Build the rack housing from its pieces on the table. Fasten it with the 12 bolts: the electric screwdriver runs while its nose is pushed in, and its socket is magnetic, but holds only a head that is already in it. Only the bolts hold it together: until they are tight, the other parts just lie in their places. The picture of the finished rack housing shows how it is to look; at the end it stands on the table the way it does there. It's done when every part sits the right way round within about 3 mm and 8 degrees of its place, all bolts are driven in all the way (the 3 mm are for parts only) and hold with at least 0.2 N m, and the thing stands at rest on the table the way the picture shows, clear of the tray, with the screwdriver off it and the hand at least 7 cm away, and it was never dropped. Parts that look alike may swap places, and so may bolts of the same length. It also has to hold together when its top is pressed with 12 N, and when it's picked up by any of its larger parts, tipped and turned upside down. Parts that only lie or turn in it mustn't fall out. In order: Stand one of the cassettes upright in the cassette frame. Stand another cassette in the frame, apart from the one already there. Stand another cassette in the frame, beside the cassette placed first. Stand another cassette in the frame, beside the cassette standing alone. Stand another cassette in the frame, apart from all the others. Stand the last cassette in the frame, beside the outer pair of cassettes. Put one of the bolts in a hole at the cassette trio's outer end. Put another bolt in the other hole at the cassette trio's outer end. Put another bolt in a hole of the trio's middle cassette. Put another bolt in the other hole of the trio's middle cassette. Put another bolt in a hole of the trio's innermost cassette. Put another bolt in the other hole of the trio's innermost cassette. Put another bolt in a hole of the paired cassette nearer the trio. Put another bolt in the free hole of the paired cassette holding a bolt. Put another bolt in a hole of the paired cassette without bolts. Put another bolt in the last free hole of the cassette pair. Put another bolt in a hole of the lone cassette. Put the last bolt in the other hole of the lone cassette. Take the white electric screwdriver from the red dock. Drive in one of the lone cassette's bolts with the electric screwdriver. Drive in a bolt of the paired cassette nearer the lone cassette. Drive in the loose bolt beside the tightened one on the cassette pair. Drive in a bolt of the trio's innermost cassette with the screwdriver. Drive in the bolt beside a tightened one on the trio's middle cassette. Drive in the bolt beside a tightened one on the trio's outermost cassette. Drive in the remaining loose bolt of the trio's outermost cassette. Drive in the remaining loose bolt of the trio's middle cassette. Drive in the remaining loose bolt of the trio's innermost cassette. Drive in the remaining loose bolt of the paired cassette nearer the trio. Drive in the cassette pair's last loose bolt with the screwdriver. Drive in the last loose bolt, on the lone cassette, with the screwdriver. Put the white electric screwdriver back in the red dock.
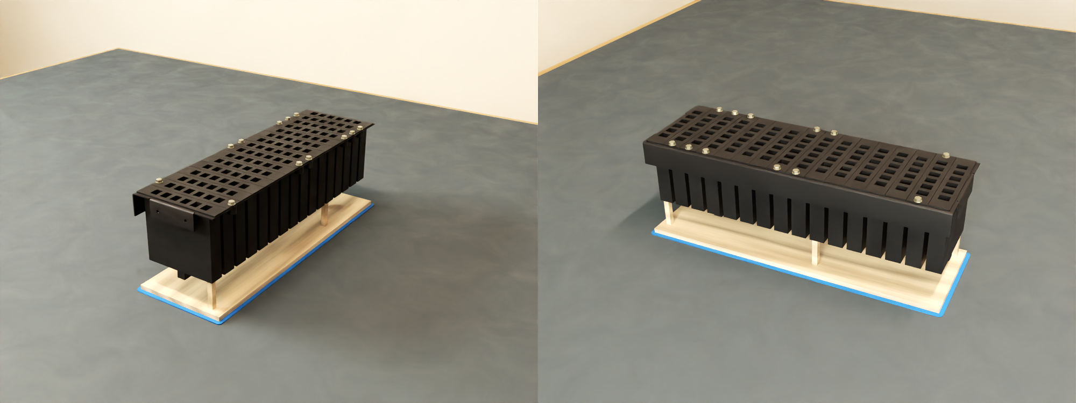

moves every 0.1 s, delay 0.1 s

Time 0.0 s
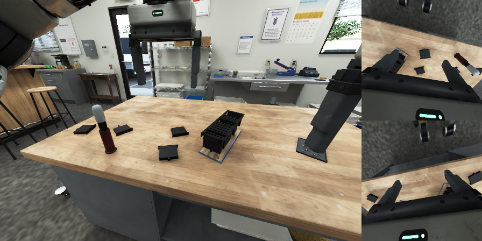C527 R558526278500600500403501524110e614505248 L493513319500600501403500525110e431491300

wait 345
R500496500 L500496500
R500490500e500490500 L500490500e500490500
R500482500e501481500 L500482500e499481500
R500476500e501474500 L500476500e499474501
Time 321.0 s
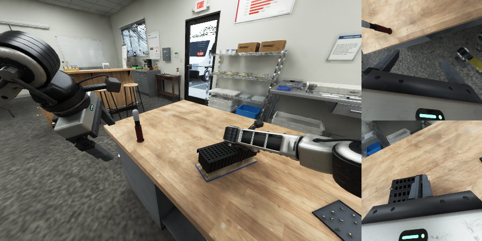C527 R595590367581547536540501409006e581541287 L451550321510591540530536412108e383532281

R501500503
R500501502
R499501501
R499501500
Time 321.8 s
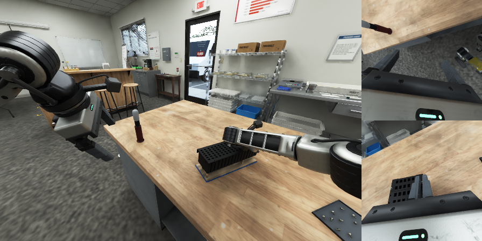C527 R594590367581546536540501408006e580542287 L451550321510591540530536412108e382532281

R501501501
hold
hold
hold
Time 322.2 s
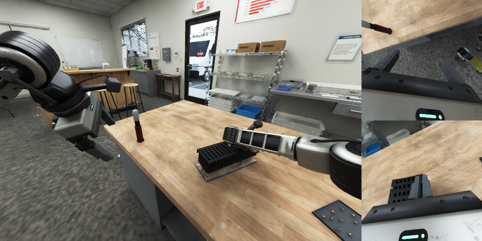C527 R594590367581546536540501408006e580542287 L451550321510591540530536412108e383532281

hold
R501499501
R502496501
R502495502
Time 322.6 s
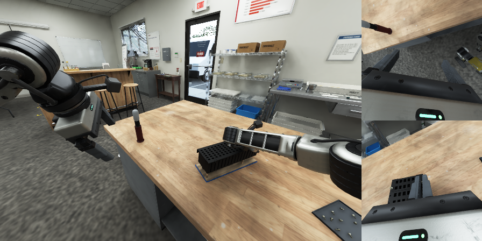C527 R594590367581546536540501408006e580542287 L451550321510591540530536412108e383532281

R501497501
R501500501
hold
R500502500
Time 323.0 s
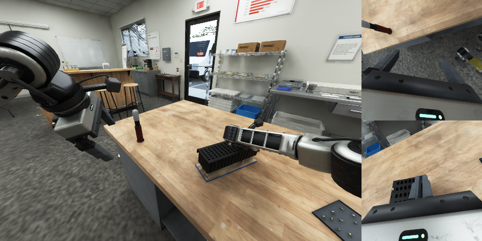C527 R595589367581546536540501408006e580541287 L451550321510591540530536412108e382532281

hold
R500502499
hold
R501502499
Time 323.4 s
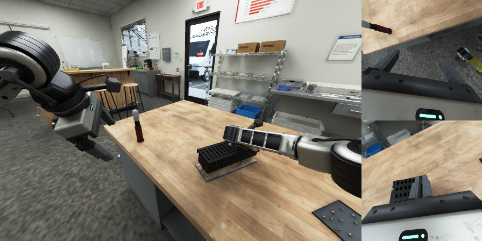C527 R595589367581546536540501408006e580541287 L451550321510591540530536412108e383532281

hold
R502503500
R502503501
hold
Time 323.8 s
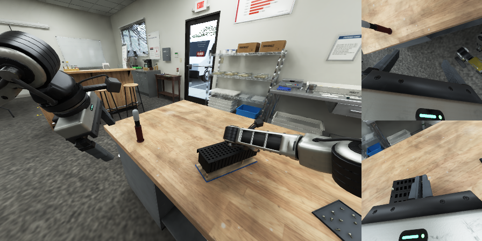C527 R595589367581546536540501409006e580541287 L451550321510591540530536412108e383532281

R501503502
hold
R500503502
R499503501
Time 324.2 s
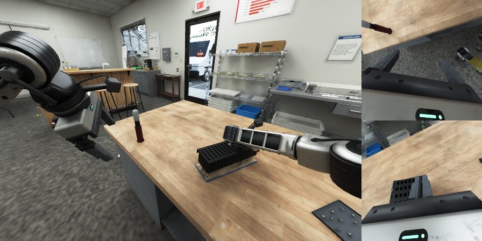C527 R595589368581546536540501408006e580541287 L451550321510591541530536412108e383532281

hold
R499503499
hold
R500503498
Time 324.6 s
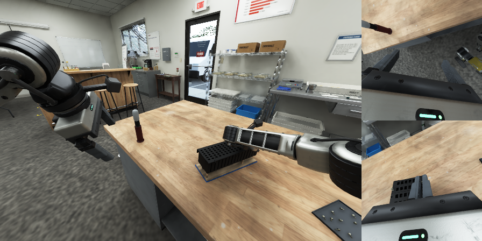C527 R595589368581545536540501408006e580541287 L451550321510591540530536412108e383532281

R501503498
R502503499
R502503500
R502503501
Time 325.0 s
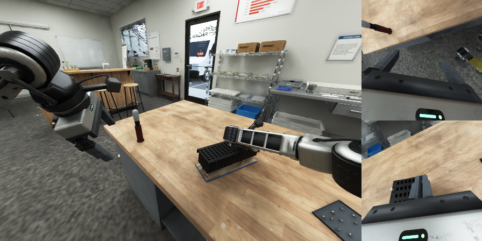C527 R595589367581546537541501409006e581541287 L451550321510591540530536412108e383532281

R502503502
R501503502
R499503502
R498503501
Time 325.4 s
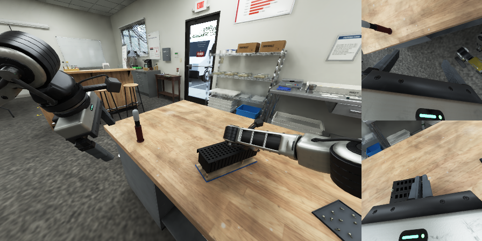C527 R595589368581546536540501408006e580541287 L451550321510591540530536412108e383532281

R498503500
R497503499
R498504498
R499505498
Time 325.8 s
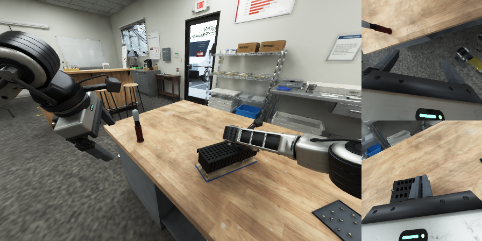C527 R595589368581545536540501408006e579541287 L451550321510591540530536412108e383532281

R500506498
hold
R500506499
hold
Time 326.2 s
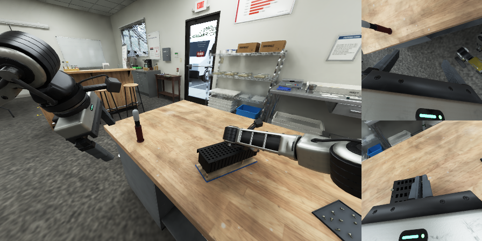C527 R595589368581545537540502409006e580541287 L451550321510591540530536412108e383532281

hold
hold
hold
hold
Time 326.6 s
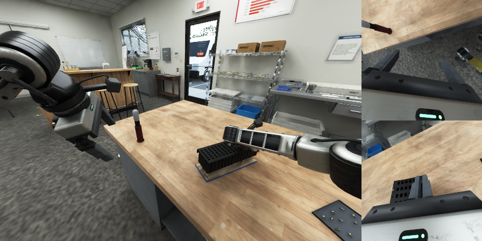C527 R595589368581545537540501409006e580541287 L451550321510591540530536412108e383532281

hold
hold
hold
hold
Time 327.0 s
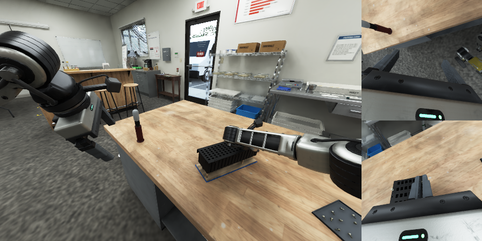C527 R595589368581545537540501409006e580541287 L451550321510591540530536412108e383532281

hold
hold
hold
hold
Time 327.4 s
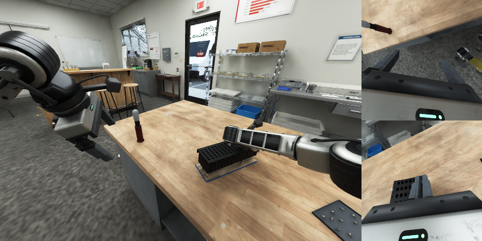C527 R595589368581545537540501409006e580541287 L451550321510591541530536412108e383532281

hold
hold
hold
hold
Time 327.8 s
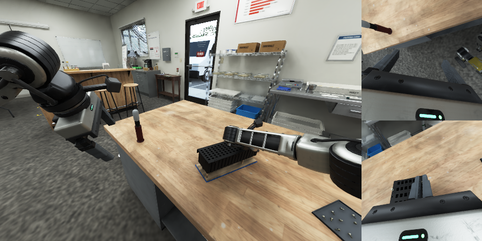C527 R595589368581545537540501409006e580541287 L451550321510591541530536412108e383532281

hold
hold
hold
hold
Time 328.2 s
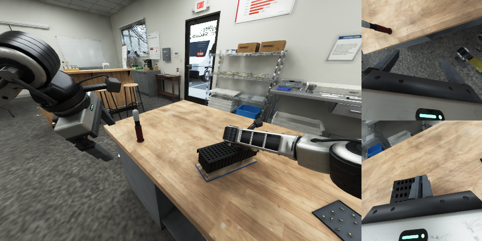C527 R595589368581545537540501409006e580541287 L451550321510591541530536412108e383532281

hold
hold
hold
hold
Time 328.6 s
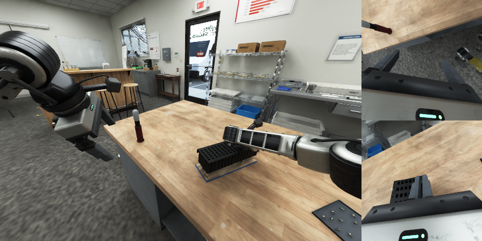C527 R595589368581545537540501409006e580541287 L451550321510591540530536412108e383532281

hold
hold
hold
hold
